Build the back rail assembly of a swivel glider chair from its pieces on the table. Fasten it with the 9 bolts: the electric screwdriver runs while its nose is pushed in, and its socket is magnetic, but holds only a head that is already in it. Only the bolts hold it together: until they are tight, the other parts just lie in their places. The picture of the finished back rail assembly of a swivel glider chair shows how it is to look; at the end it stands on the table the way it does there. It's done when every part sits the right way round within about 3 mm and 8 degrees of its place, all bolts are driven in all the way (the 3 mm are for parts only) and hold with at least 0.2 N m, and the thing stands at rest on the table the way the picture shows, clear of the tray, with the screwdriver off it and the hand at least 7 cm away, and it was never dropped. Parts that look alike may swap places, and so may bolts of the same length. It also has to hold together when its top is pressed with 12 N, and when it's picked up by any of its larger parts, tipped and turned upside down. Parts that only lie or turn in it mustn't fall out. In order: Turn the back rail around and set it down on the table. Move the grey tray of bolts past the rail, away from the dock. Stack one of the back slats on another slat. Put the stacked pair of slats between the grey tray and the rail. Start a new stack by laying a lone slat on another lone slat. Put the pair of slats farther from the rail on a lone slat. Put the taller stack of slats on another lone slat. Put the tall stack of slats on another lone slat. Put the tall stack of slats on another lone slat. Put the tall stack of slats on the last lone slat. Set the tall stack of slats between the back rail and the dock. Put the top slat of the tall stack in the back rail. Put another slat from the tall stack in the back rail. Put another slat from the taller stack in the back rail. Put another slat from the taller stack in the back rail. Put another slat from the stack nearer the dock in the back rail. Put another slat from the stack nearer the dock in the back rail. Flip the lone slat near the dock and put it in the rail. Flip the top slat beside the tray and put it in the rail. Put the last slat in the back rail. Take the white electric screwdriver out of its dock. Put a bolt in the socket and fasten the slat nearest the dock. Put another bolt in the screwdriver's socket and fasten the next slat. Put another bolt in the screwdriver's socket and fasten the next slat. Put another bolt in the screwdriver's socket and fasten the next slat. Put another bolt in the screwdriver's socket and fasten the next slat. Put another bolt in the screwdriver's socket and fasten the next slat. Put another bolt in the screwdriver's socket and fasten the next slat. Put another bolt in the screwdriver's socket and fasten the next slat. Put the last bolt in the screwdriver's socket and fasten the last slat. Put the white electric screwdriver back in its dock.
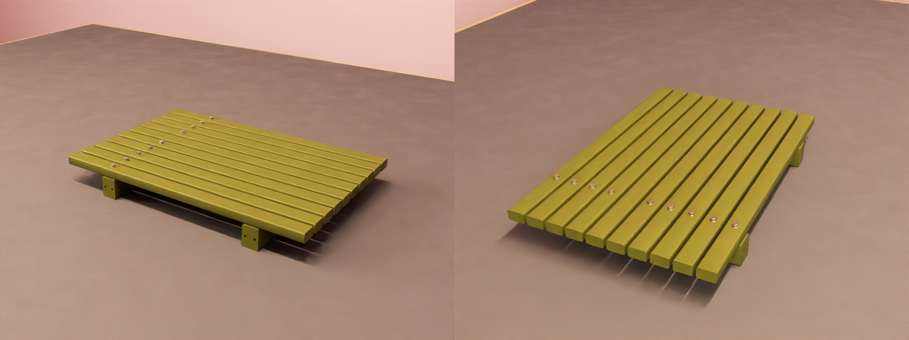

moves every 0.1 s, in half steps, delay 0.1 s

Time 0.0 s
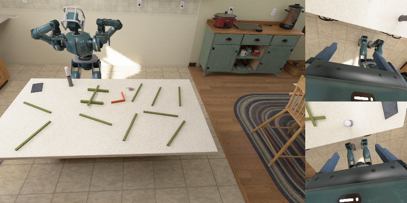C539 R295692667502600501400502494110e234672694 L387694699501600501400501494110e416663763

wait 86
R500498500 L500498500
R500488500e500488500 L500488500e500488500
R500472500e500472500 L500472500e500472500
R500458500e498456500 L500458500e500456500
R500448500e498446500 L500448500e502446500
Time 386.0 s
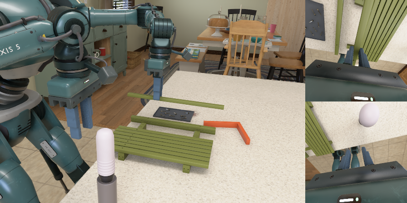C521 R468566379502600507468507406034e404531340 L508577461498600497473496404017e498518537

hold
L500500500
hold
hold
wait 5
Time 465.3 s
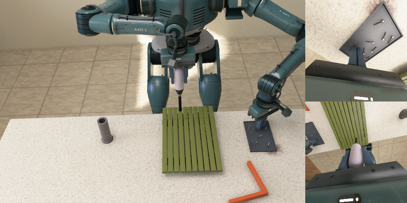C544 R505683472502600500400502502034e434631496 L581742466501600501413501451002e632677520

L500486500
L500466500
L500452500
L500456500
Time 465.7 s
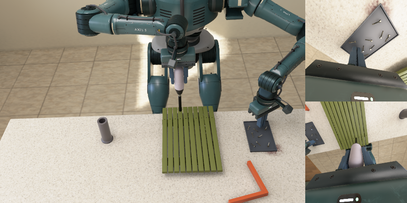C544 R505683472502600501400502502034e434631496 L581736466501600501413501451002e632675520

L500466500
L500482502
hold
hold
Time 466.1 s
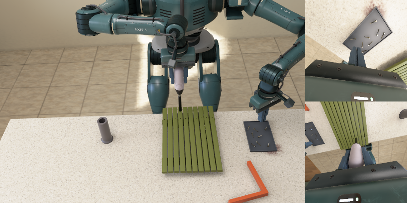C544 R505683472502600501400502502034e434631496 L581731466501600501413501451002e633673520

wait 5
L498500500500498504500
L492498501501492512500e508492507
L484496503502484524500
L474496506503474536500
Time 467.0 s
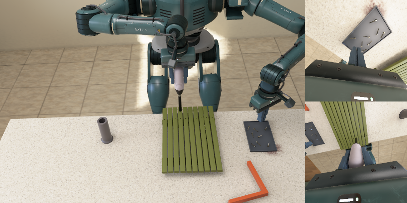C544 R505683472502600501400502502034e434632496 L580730466497600501414498448002e634672521

L467498508509468547500
L465498508513466549500
L465498508514466551500
L465496508516468551500
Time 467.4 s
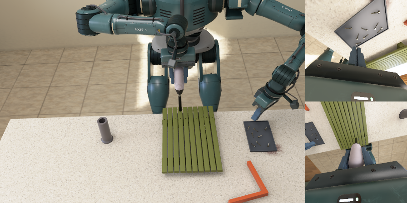C544 R505683472502600501400502502034e434632496 L573729468465594503433477430002e637673527

L467494508520470552500
L467492508525472550500
L467492510527474550500
L467494510529476550500
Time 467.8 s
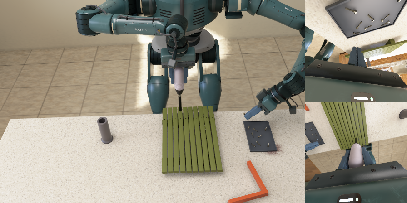C544 R505683472502600501400502502034e434632496 L566728469431573503463469413002e639676533

L469492508530480552500
L471490508532482552500
L469490508533486548500
L469490508533490546500
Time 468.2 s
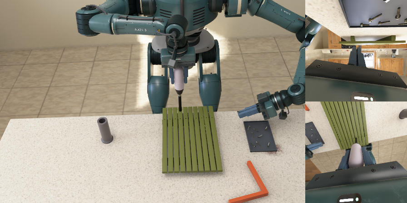C544 R505683472502600501400502502034e434632496 L559725470408540503488481402002e637683536

L464494505525494538500e472552504
L456500503516498523500e470552504
L458502503509498511500
L468504502
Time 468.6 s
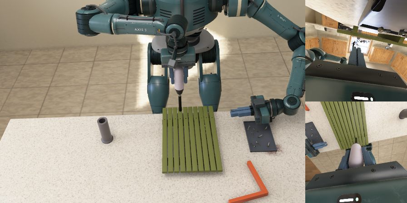C544 R505683472502600501400502502034e434632496 L551724471401512503496499400002e631694536

L480502501
L490500501
hold
hold
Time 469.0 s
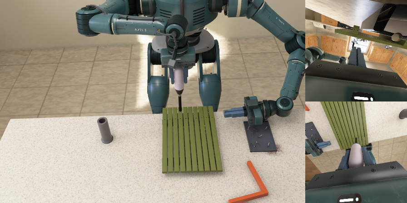C544 R505683472502600501400502502034e434632496 L546725471401511503497500400002e630696536

hold
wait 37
R514498499
R534496498
R560492498
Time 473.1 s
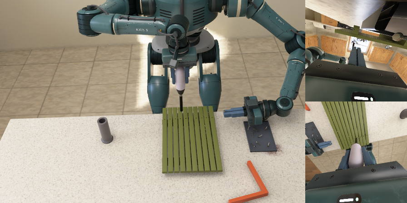C544 R506683472502600501400502502034e435632496 L546725471401511503497500400002e630696536

R584490496
R600488497e599490489
R604486497
R596486499
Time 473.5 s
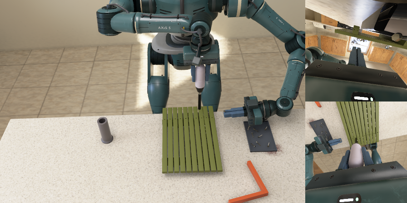C544 R526681472502600501400502502034e451631493 L547725471401511503497500400002e630696536

R584490498
R558494498
R530498498
R508500499
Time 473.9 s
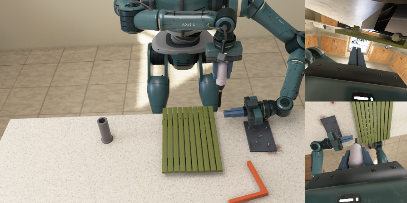C544 R541680471502600501400502502034e470631494 L547725471401511503497500400002e630696536

R500502500
hold
R500500500
hold
hold
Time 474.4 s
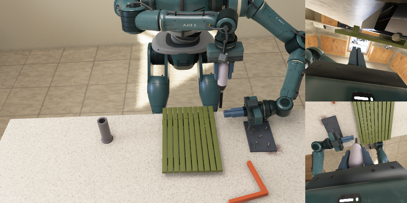C544 R542681471502600501400502502034e471631494 L547725471401511503497500400002e630696536

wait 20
R502498500
R508502499
R516508499
R518512499
R516514499e518502503
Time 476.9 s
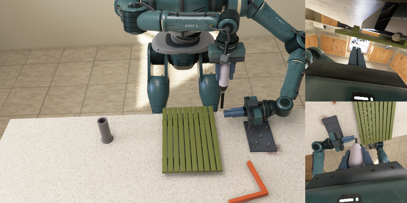C544 R544682471502600501400502502034e473632495 L547725471401511503497500400002e630696536

R510510499
R504506500
R500506500
hold
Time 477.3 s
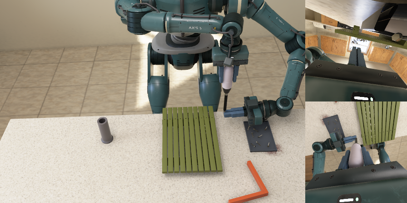C544 R547684471502600501400502502034e475633495 L547725471401511503497500400002e630696536

R500500500
R500500500
hold
R500502500500498500500
R500502500500484500500
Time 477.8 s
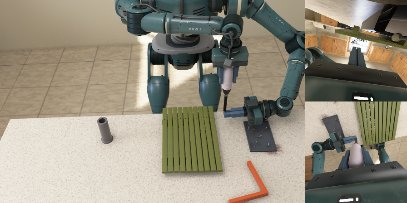C544 R546685471502600501400502502034e475633495 L547725471401511503497500400002e630696536

R500500500500470500500
R500500500500466500500
R502500500500464500500
R502500502500464500500 L500498500
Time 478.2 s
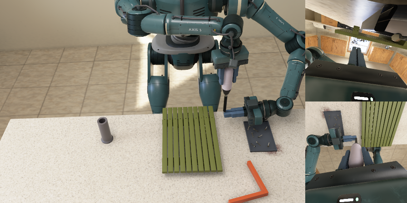C544 R547685470502600501402502480034e475634495 L547725471401511503497500400002e630696536

R500500502500464500500
R498500502500464500500e496498500
R498500500500464500500
R500498500500464500500
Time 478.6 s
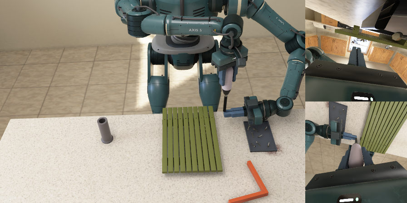C544 R547686471502600501411502454034e475635494 L546725471401511503497500400002e630696536

R500500498500474500500
R500498500500518500500
R500498500500566500500
R500498500500586500500e502486504
